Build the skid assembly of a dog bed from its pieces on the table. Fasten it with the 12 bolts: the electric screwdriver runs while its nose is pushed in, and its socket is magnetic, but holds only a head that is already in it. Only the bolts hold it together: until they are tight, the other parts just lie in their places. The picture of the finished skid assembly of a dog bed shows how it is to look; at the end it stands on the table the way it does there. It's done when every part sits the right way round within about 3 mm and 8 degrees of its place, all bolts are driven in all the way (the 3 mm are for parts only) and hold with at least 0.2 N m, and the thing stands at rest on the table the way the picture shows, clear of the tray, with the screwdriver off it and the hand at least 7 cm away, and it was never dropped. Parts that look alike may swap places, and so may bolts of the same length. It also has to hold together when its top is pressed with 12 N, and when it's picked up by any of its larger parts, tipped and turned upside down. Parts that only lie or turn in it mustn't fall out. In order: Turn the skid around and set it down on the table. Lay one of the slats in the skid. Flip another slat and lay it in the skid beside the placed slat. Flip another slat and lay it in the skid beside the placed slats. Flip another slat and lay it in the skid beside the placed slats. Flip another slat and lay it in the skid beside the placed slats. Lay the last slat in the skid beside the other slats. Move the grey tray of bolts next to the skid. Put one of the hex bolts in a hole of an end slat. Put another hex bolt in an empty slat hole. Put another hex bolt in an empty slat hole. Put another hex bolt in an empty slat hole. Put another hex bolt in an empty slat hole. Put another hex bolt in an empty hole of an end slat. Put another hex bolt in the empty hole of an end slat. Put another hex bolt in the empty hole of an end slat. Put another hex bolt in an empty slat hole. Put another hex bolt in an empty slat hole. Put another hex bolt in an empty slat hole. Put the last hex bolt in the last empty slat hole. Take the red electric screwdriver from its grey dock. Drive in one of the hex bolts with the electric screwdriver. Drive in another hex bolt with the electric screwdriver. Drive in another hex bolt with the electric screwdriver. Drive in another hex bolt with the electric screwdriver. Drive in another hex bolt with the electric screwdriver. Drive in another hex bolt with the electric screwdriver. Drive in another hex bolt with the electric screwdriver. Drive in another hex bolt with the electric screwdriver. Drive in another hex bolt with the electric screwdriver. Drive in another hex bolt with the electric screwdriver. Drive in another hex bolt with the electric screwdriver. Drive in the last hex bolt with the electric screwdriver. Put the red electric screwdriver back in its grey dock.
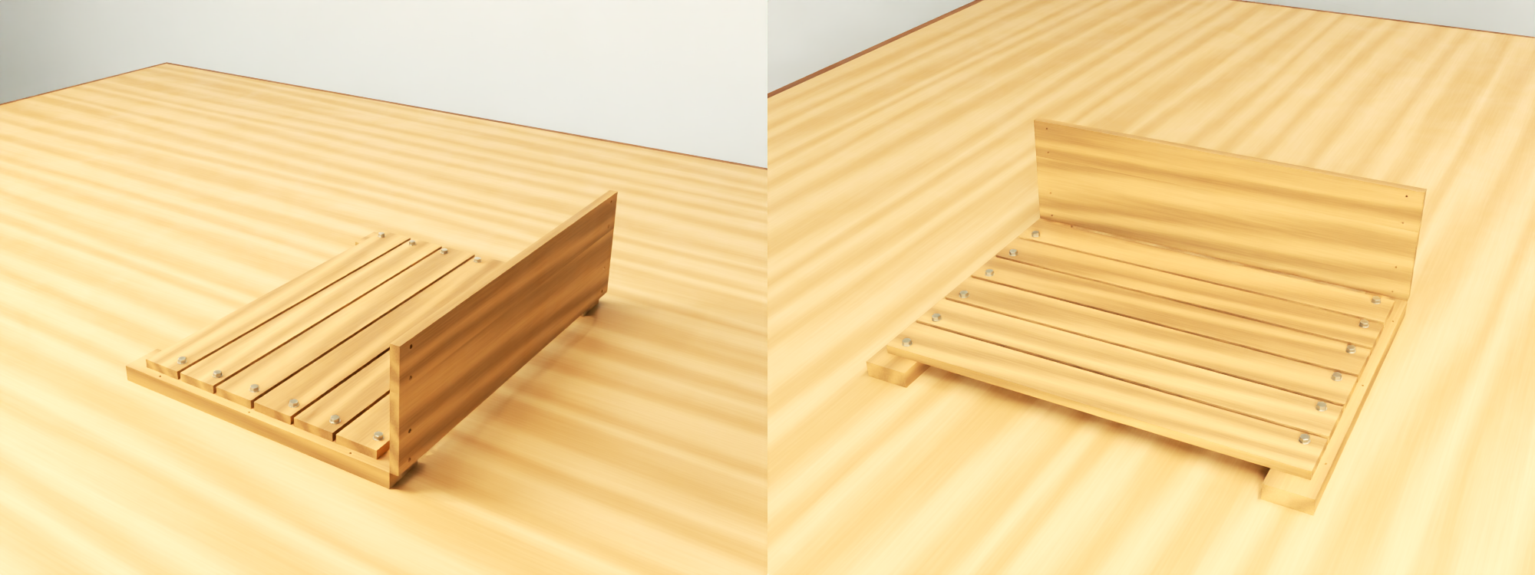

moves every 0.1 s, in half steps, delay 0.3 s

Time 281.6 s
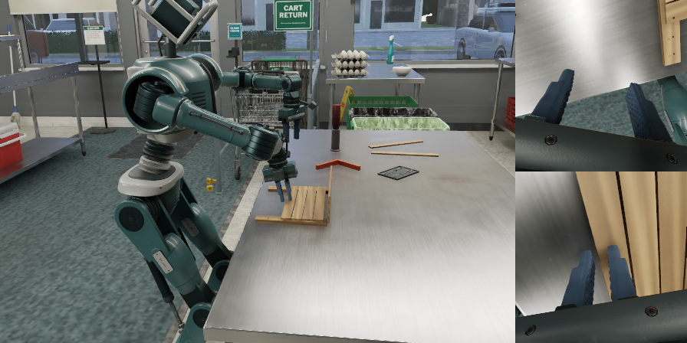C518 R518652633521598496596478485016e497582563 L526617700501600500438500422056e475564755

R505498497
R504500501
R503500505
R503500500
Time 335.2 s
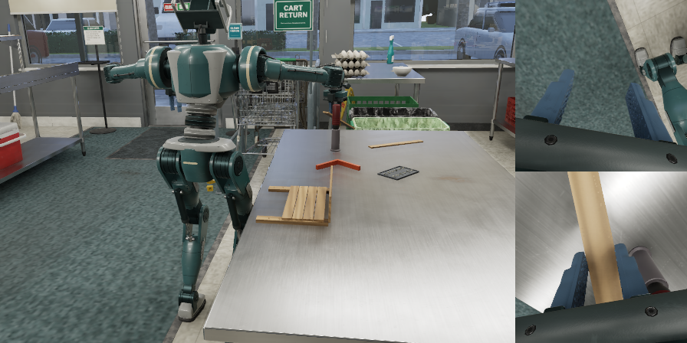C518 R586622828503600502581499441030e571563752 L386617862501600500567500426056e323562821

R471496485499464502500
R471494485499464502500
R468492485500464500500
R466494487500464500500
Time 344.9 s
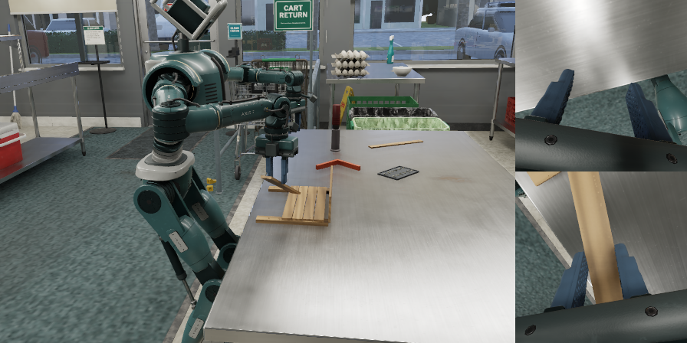C518 R508610570501600500592499461030e446558530 L529617731496600493443492418056e479564788

R519490548513526522500 L499498465478488513500
R521496547514526523500 L497498463480488511500
R521498547516526522500 L494498464478488510500
R518500547517526520500 L494498464478488510500
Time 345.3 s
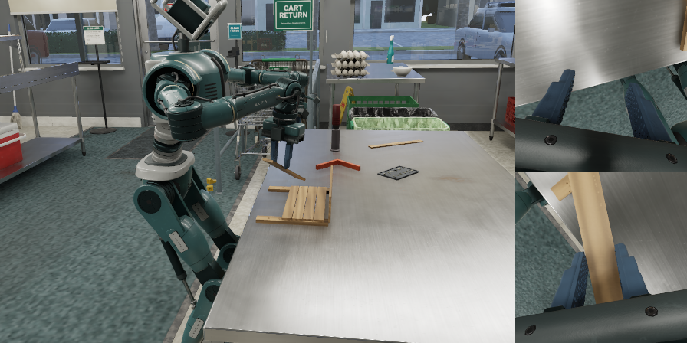C518 R512602578487599508584515448030e458560533 L528616723487596476452473416055e481566787

R515502547518528518500 L496498465478490510503
R516502548520528517500 L497500463477490509500
R519500548520526517500e521508513 L497500463477488509496
R519500548521526515500 L496498465477488509500
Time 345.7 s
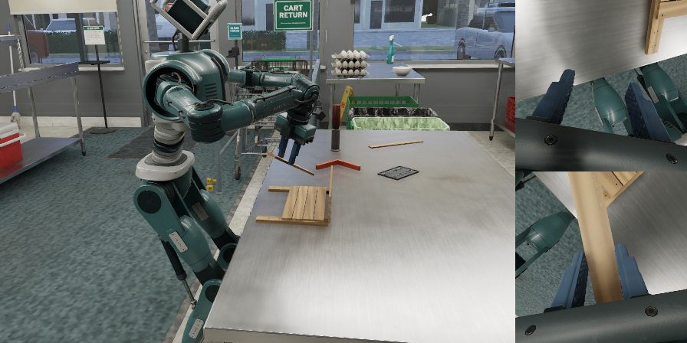C518 R516602589474594524568535435030e467563538 L527616715482590460463456418056e481568787

R521502547522526514500 L496498465477488509496
R519502545522526514500 L496498465477488509500
R519500545524526512500 L497498463475490508500
R518500547524528512500 L497498463476490506500
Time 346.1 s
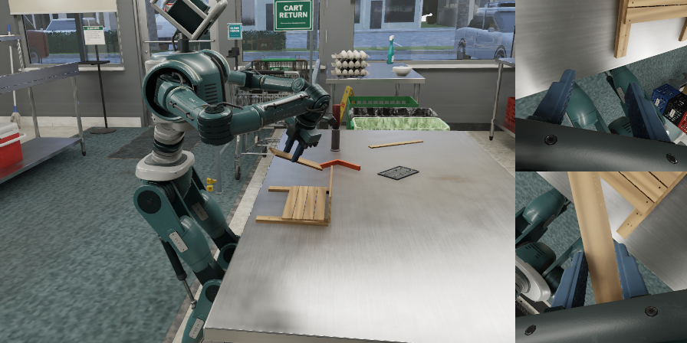C518 R520602599470585544548553430030e471565540 L527615707480580443473439425053e480570787

R519498548525528511500 L497498463476488506500
R519496548525526508500 L496498465476488506503
R519498548526526507500 L496498465475488505500
R519500548526526507500 L497498463475488505496
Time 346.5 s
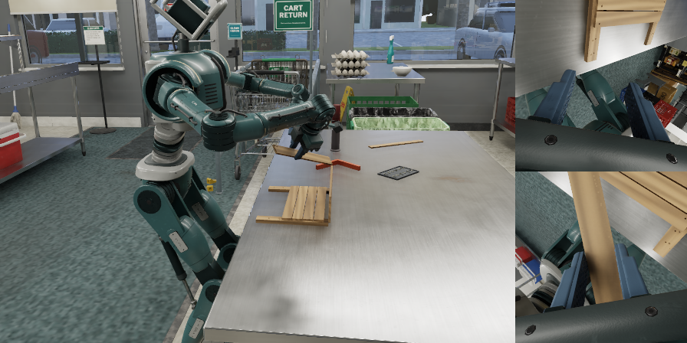C518 R524602610473572564527569433030e472570542 L526615699481567428483425435053e479573787

R521500547525526505500 L496498465476488503495e496510499
R521498547526528504500e487520500 L496498465476488503500
R519498548527528502500 L496498465476488503500
R519500545526526501500 L494498464475490502500
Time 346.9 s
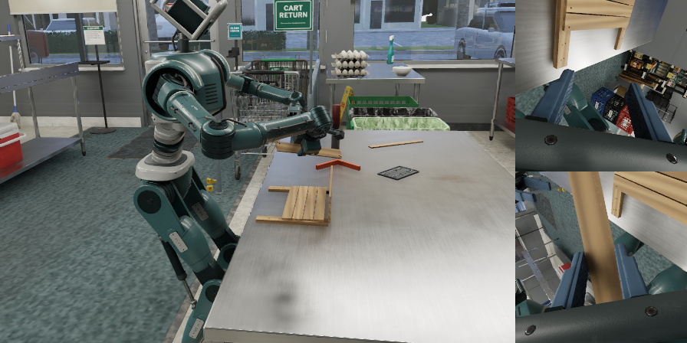C518 R529602620484556581511583445030e470576542 L525614691486551415492414450052e477576787

R519500545527526499500 L494498464475490502500
R521500547527528499500 L494500464475488502500
R519500548527528497500 L493500462476488500500
R516500548525526495500 L494500464476488500500
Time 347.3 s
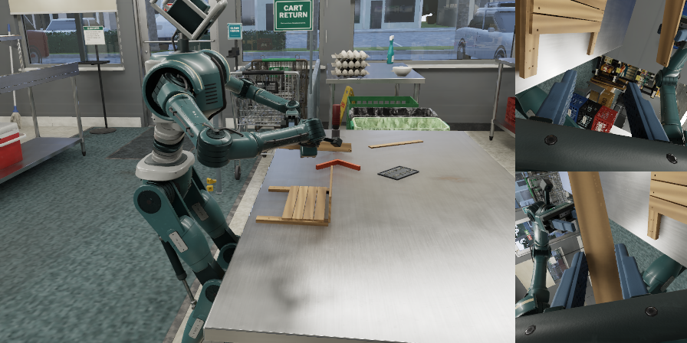C518 R533602631501539592499592461030e467582543 L524614683493534406498406466051e476581785

R516502548526526494500 L496500465476488500503e479554479
R516506548526526494500 L499500465476488500500e471564472
R517518544524524494500 L499498462479490500497e473564467
R516536537519522493500 L498498459486494498500e482556463
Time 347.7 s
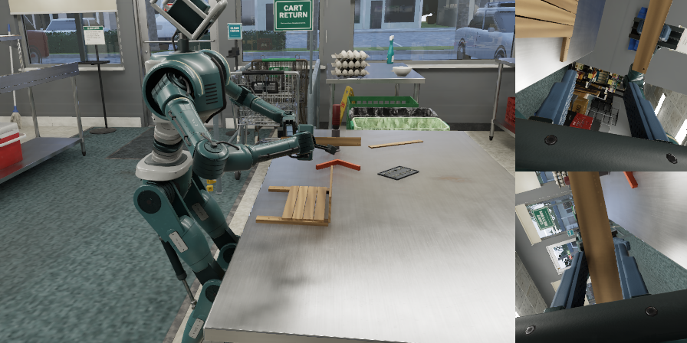C518 R537602641521520596495598481030e464591547 L523614675501516401501401484051e472590782

R510550525514516493500 L501498459491496498500
R505552510 L503500460
R502540501 L504500461497498500506
R500518500 L503500463
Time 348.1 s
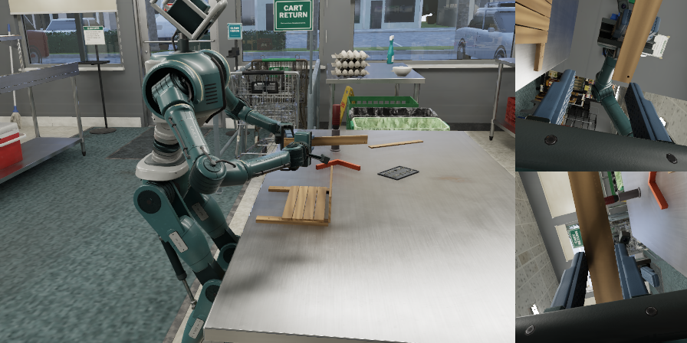C518 R541608650538502592499600498030e459605556 L523613666507502400501400498054e468603774

L501500472500500500500
hold
hold
L500500500
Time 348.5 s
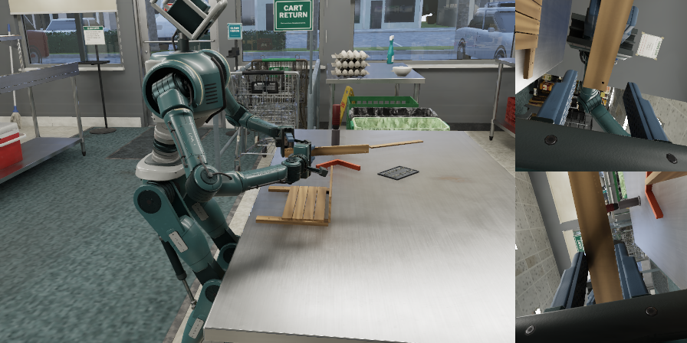C518 R541615651539501592499600499030e457609559 L523613658509500400501400500050e471606769

hold
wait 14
L503500497500500500497
L505500488
L509502481501500498497
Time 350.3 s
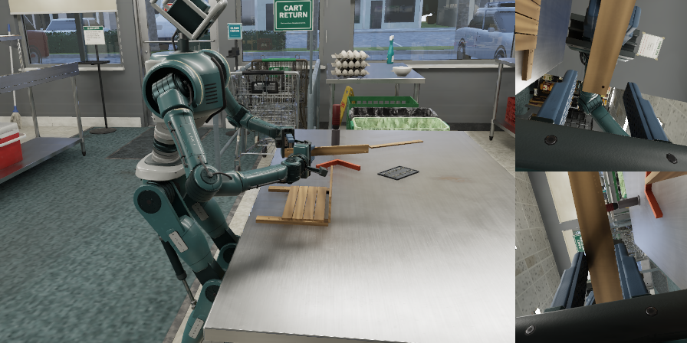C518 R541615651539501592499600499030e457608559 L523613657508500400501400500050e471606769

L511502478
L511500478498498499500
L508500478
L507502482
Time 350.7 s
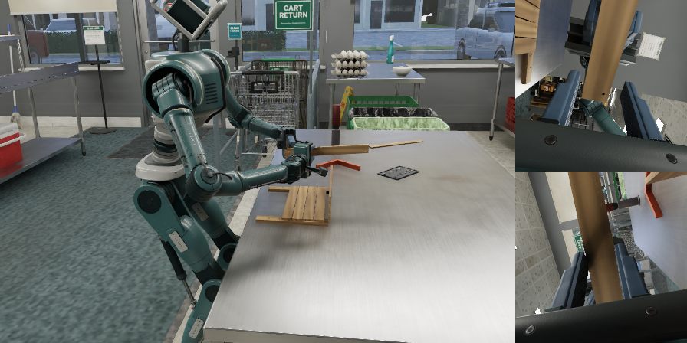C518 R541615651539501592499600499030e457608559 L525614653508500400500400500044e474607767

hold
L501500498501500498503
L500500500501500498460
L500500500500500500460
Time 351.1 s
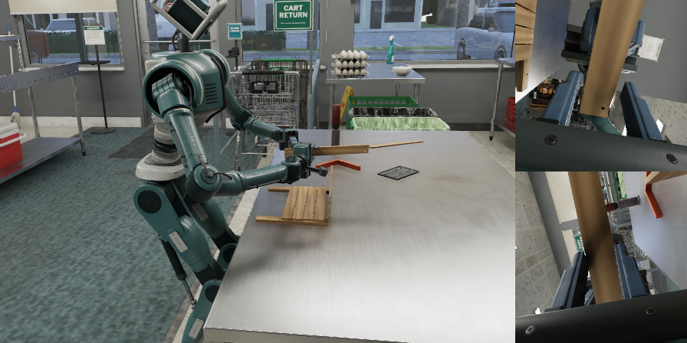C518 R541615651539501592499600499030e457608559 L527614650509500400499400500044e476609763

L500500500500500500460
L500500500500500500462
hold
hold
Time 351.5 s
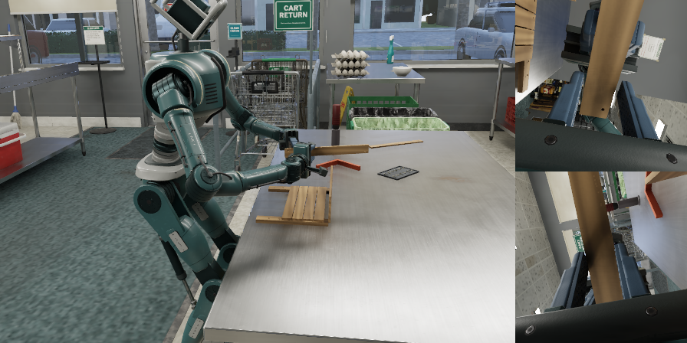C518 R541614651539501592499600499030e457608559 L527614650509500400499400500031e476609764

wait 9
R500500500500500500515
R500500500500500500512
hold
R500500500
hold
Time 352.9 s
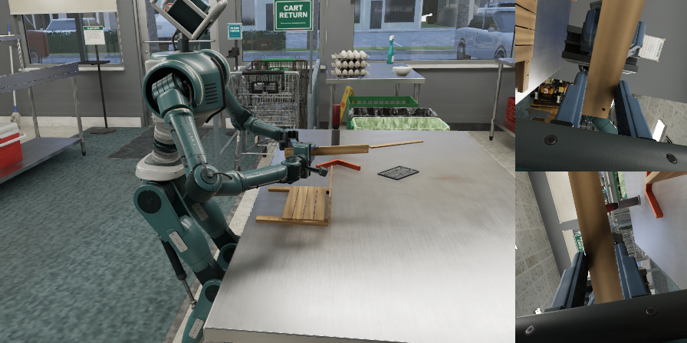C518 R541615651539501592499600499038e457608559 L527614650509500400499400500030e476609764

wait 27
R498500499500500500506
R493500483e492492485
R484502463500500500511
R474502441496498502500
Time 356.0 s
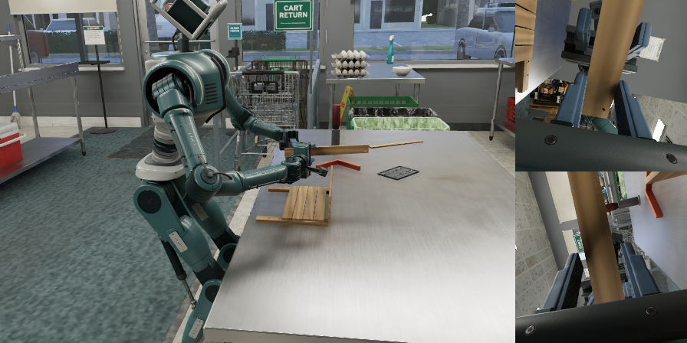C518 R541615651539501592499600499043e457608559 L527614650509500400499400500030e476609764

R467502424490496505500
R469500426482490506500 L497502503510508501500
R472500434474484509500 L495506506520520501500
R477502444470482511500 L496508507526526501500
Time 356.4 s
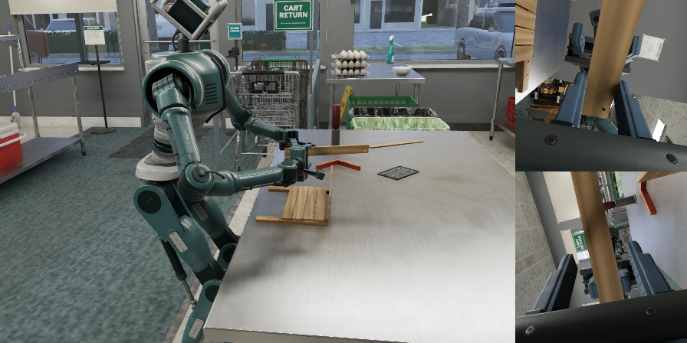C518 R536615639538505592497600496054e451603550 L527614650509500400499400500030e476609764

R481502449470484511505 L496510507527526499500
R481502452469484508500e510440469 L495508506525526498500
R479502450468482507497 L495508506527526497500
R481500449468482507500 L495508506525526495500
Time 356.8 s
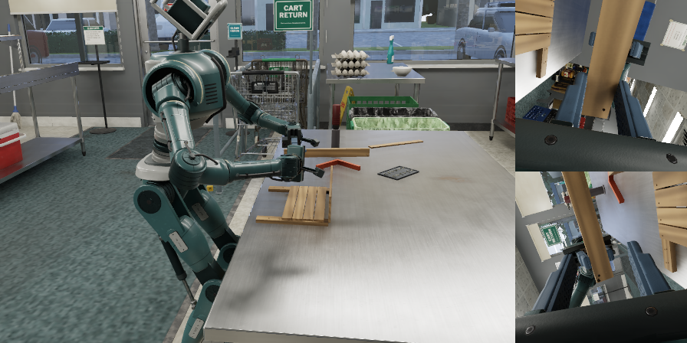C518 R531615626526527593492596474059e450589540 L526615651492517402498402483030e487600766

R479500450468482507500 L495506506524526494500
R481502452466484505500 L495508506525526492500e543466481
R482502450466484503500 L495508506526526491500
R481502452467482501500 L495508506525526490500
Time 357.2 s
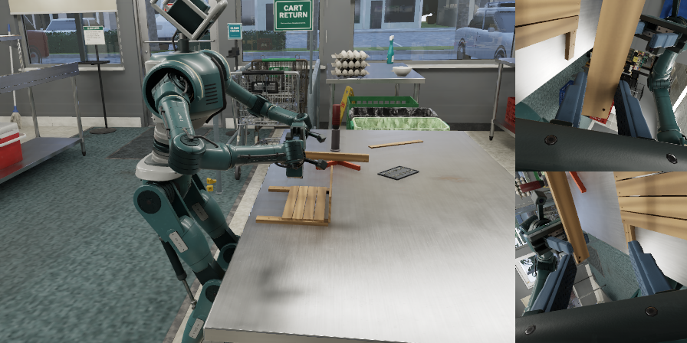C518 R526615615512550586492586450056e452579535 L524617652474536410490407465030e496593763

R481502452467482501500 L496508505523526488500
R481502452467484501500 L496508505522526487500
R481500449467484501500 L495508506522526487500
R481500449467482498500 L495506506522526487500
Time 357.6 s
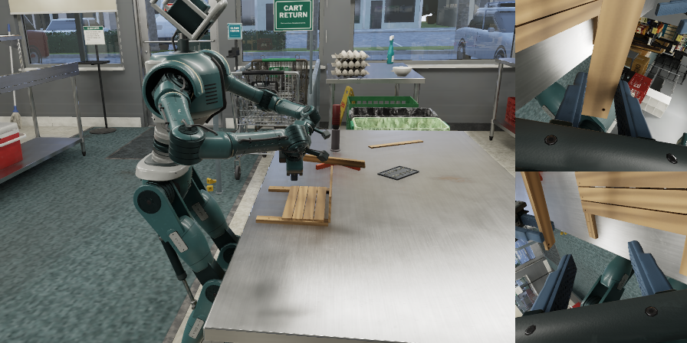C518 R522616604501571571499571429056e452573534 L523619654461555426474416452030e504586758

R482502450467482495500 L495506506522526484500
R482504450467484495500 L493508505520526483500
R482502450467484495500 L493508505518526482500
R482502450467482495500 L495508506518526482500
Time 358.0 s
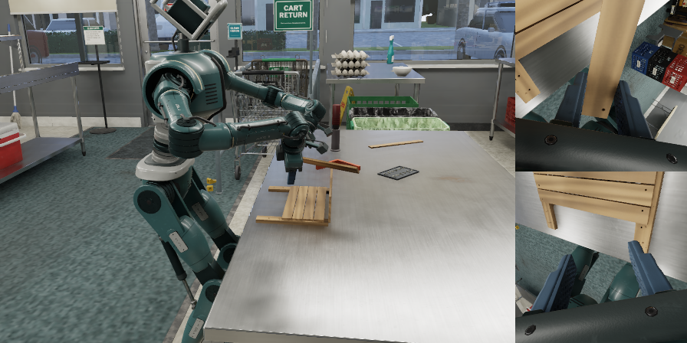C518 R517616592494586551510551415056e452569533 L522621655455570445455429446030e511582751

R479502450468482494500 L495506506517528480500
R481502449470484492500 L495506506514526481500
R481502449468484491500 L493508508514526481500e515474479
R481500452468484491500 L495508506514526478500
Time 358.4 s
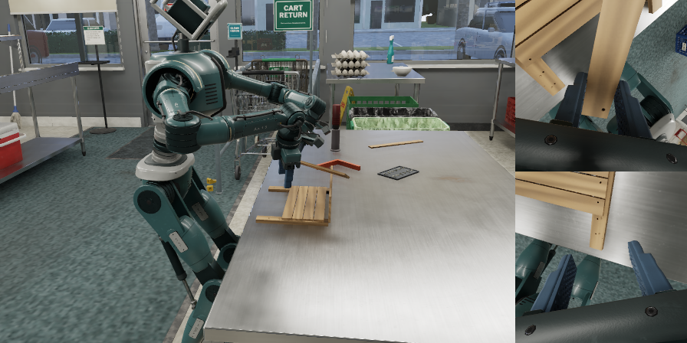C518 R513616581493596527524528407056e450566531 L521623656456583465435444448030e515577744

R481500452469484490500 L495506506514526478500
R488500468480488493500 L493506505511526478500
R494500489 L495508506510526477500
L495508506510526477500
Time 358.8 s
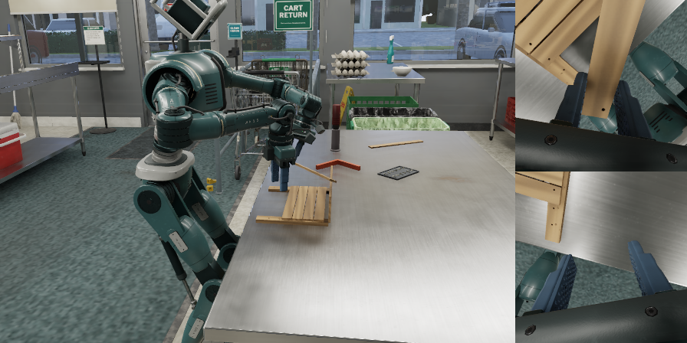C518 R509617570499600502536503407056e445563530 L519625658465592482418461458030e518572740

L493508505508526475500
L493510505508526475500
L496512505505526475500
L496516505504526474500
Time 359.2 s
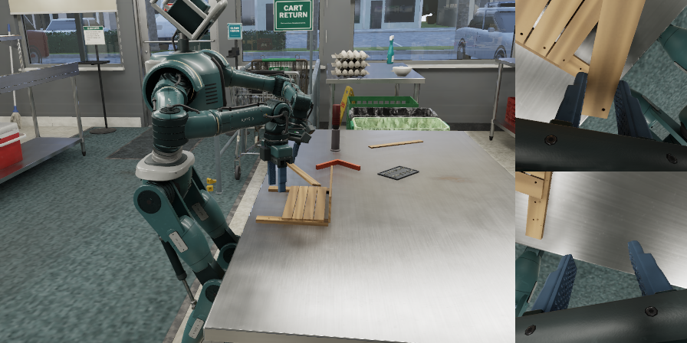C518 R508617569500600499538499408056e444562530 L518627659481598495405480474030e520569736

L495522506504526474500
L495532506502526476500
L495542503500526476500
L495552503499522480500
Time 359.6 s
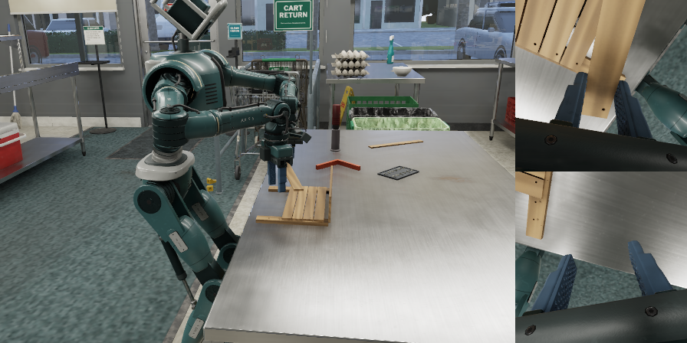C518 R508617569500600499538499408056e444562530 L517631661500600501400500494030e520568735

L496560502499516483500
L500560500499512486500
L500552500498510490500e495518496
L500532500498508496500
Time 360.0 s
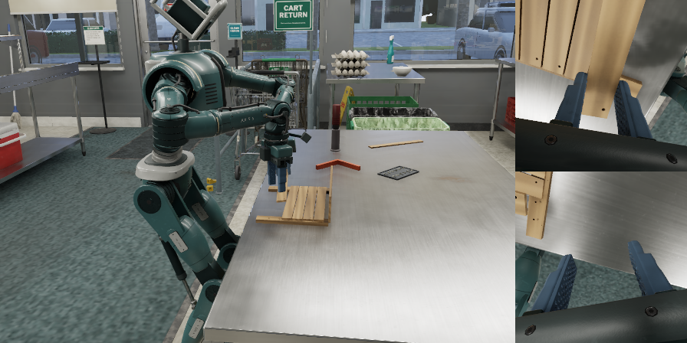C518 R508617569500600499538500408056e444562530 L516642662516599499402516510030e519573734

L500512500
L500502500500500500500
hold
hold
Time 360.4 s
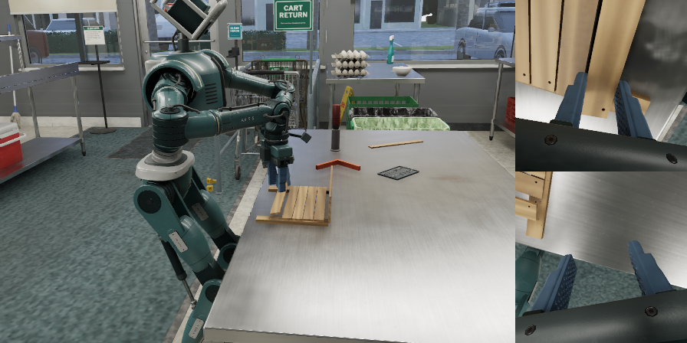C518 R508617569500600499538500408056e444562530 L516650662520598497403520516030e519575734

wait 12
L500502500
L501510498498500499500
L503518497
L503512497
L501504498
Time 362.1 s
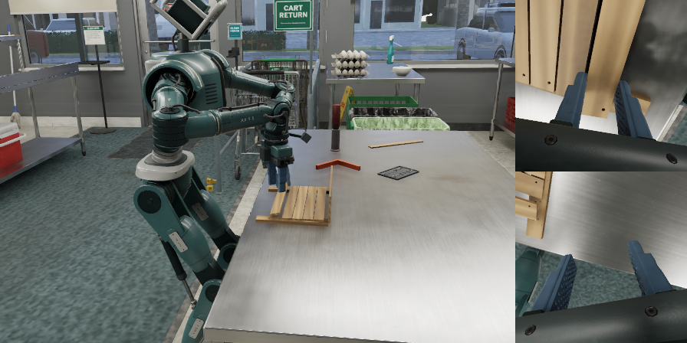C518 R508617569500600499538500408056e444562530 L516650661521598497403521515030e519576733

hold
hold
hold
hold
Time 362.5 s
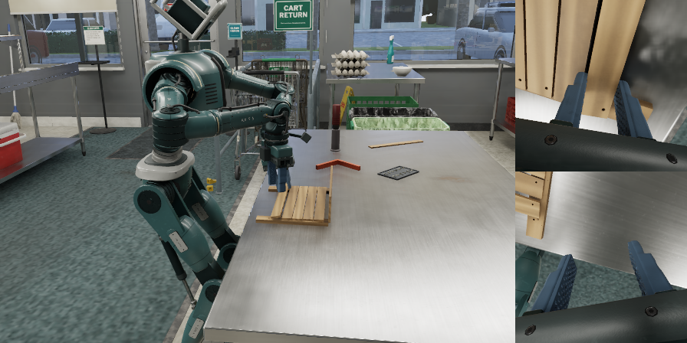C518 R508617569500600499538500408056e444562530 L517652661521598497403521515030e518577733

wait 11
L500502500
L500504500
L500506500
L500504500500500500515
L502502501500500500508
hold
L500500500
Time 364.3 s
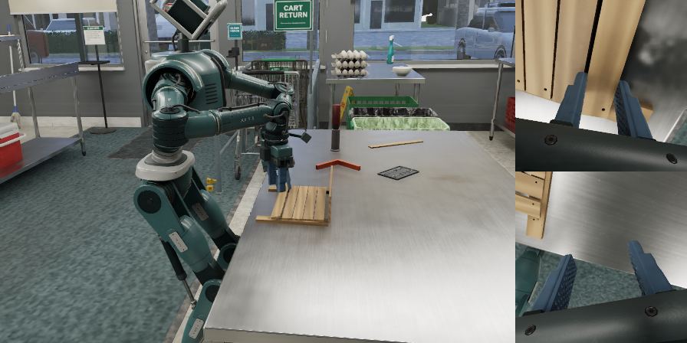C518 R508617569500600499538500408056e444562530 L517653661521598496403521515030e518577733

L497494492501500498497
L493486481
L488484458500500500492
L481492431
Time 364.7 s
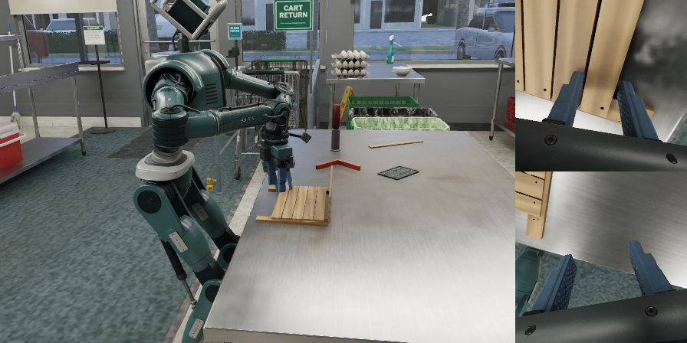C518 R508617569500600499538500408056e444562530 L517653661521598497403521515035e518577732

L475498415500500500492
L477498414
L482502429500500500497
L491508450
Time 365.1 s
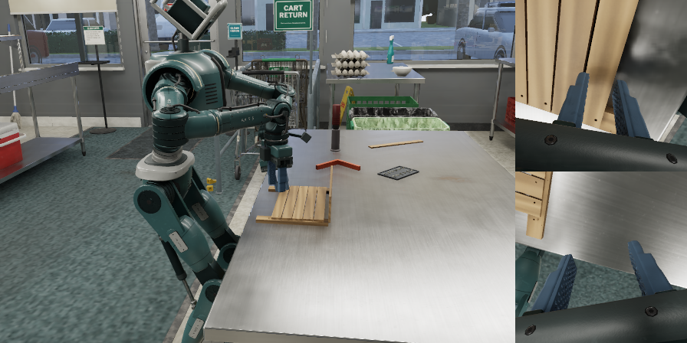C518 R508617569500600499538499408056e444562530 L513651649521598497404521515022e519579719

L496508470e495500469
L498508487
L500506497
L503504500
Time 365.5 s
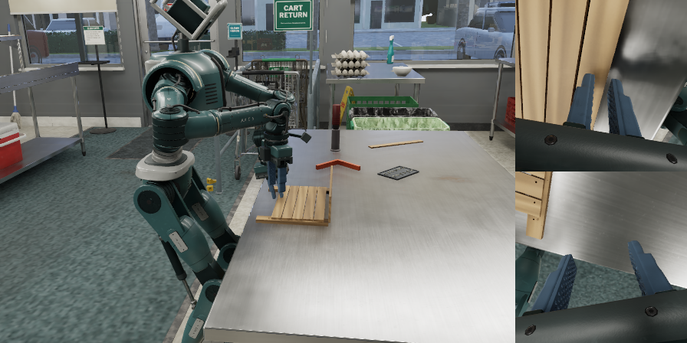C518 R508617569500600499538499408056e444562530 L510652636521598497403521515016e517581707

hold
L503500500
L504500498
L505500497
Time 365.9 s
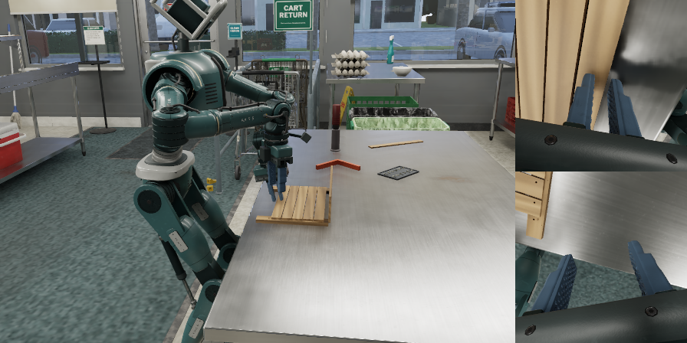C518 R508617569500600499538500408056e444562530 L510653635521598497404522515016e517581707

hold
L503500503
hold
L504500498
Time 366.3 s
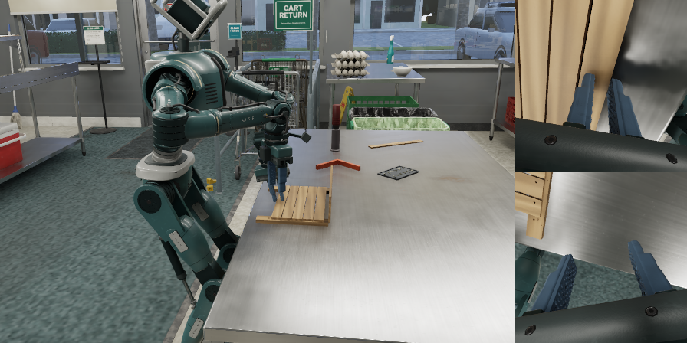C518 R508617569500600499538500408056e444562530 L511653634521598497403521515016e517581706

hold
L504500501
L506502502
hold
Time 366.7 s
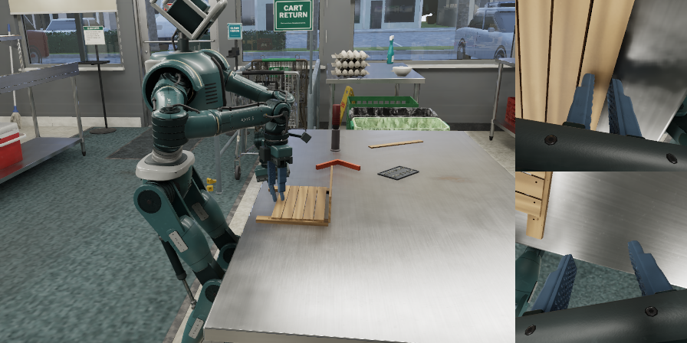C518 R508616569500600499538499408056e444562530 L511653634521598497403521515016e517581706

hold
L500502500
hold
hold
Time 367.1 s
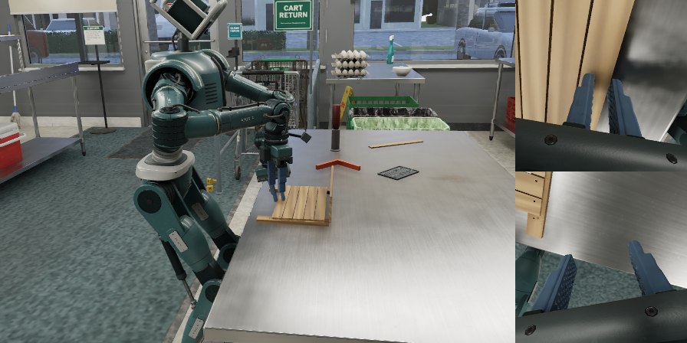C518 R508617569500600499538500408056e444562530 L511653634521598497404522515016e517581707

L500502500
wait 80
L497496500
L494478500500494503500
L495458506500488503505
L499450523500478503500
L508452546500470506500
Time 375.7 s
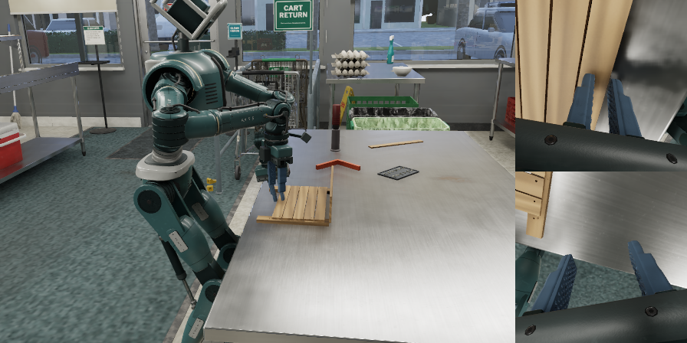C518 R508617569500600499538500408056e444562530 L511651634521598497403521513016e517581707

L514462573499468507500
L518468592499470507506
L519470601500472506500e503478598
L519470601500474506504
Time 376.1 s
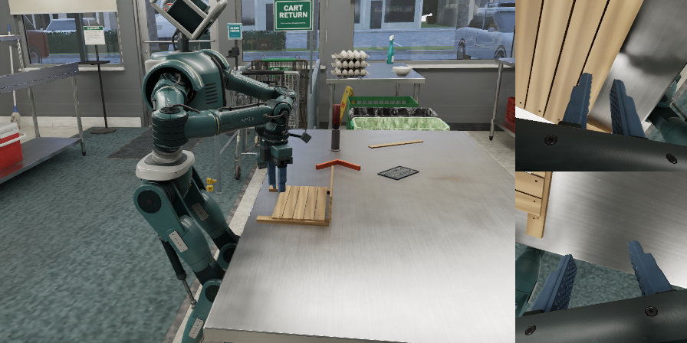C518 R508617569500600499538500408056e444562530 L512641644517598501402517494021e519577716

L517470599500474506500
L519470598499474504505
L516472598499474504500
L516472598498472506504
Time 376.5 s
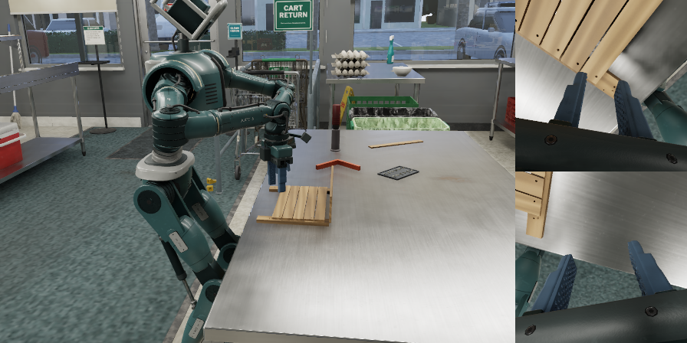C518 R508617569500600499538500408056e444562530 L516634666513599503405513473031e518573739

L517470599498472506500
L519470601499474504504e447466589
L522472600499474504500
L520472599498474506505
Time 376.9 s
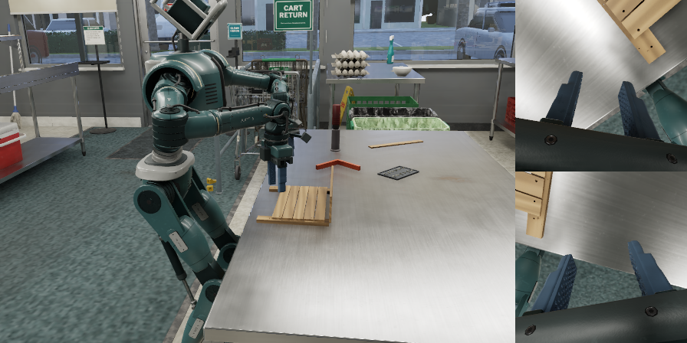C518 R508617569500600499538500408056e444562530 L520627688508600503412509453040e509568761

L519472598498474506500
L519472598499472504504
L517472597497472503500
L517472594497476503503
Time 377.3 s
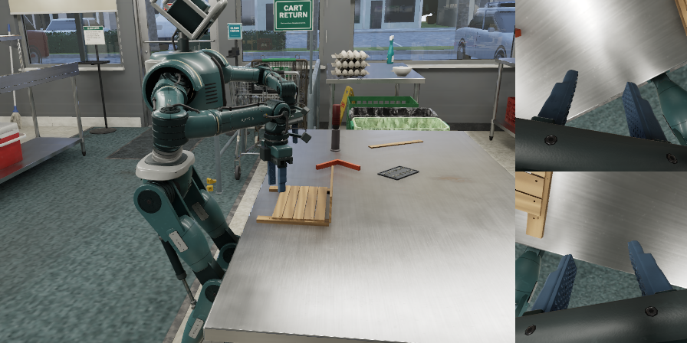C518 R508617569500600499538500408056e444562530 L525621710504600502423504437049e495561779

L515478584497478503500
L512484566497482503500
L507492535
hold
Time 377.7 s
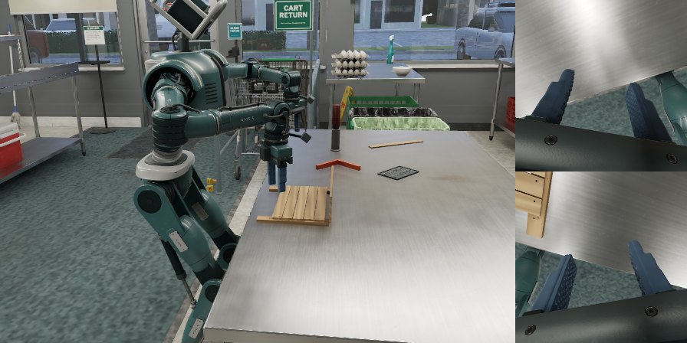C518 R508617569500600499538500408056e444562530 L528615731501600500437501423056e481557788

hold
hold
hold
hold
